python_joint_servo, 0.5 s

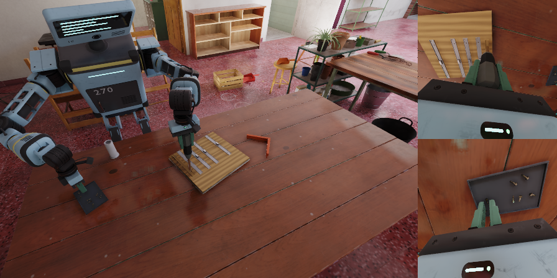R joints 92 40 -77 89 -109 86 -66, 546 -237 28, 0 0 -100, 92 40 0, 11. L joints 112 22 -67 53 73 -103 28, 663 236 210, 0 0 -100, 0 -100 0, 34. Torso joints 403. Base. Camera 1260 88 766, -70 29 -66, 40 91 -3
right.servo_j([1.610, 0.694, -1.343, 1.546, -1.899, 1.508, -1.155])
right.gripper.move(0.011)
left.servo_j([1.948, 0.385, -1.171, 0.923, 1.278, -1.803, 0.488])
left.gripper.move(0.034)
torso.move(0.403)
base.move(0.000, 0.000, 0.000)

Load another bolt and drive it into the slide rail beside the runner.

right.servo_j([1.592, 0.685, -1.351, 1.528, -1.913, 1.485, -1.163])
right.gripper.move(0.007)
left.servo_j([1.931, 0.388, -1.171, 0.933, 1.271, -1.791, 0.492])
left.gripper.move(0.000)
